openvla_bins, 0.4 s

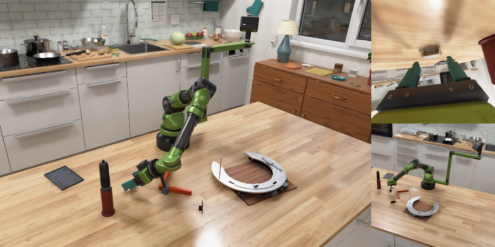R -211 221 1177, -75 41 52, -38 39 -84, 67. Camera 747, 3 -91 -42

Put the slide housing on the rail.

123 137 135 128 128 128 182
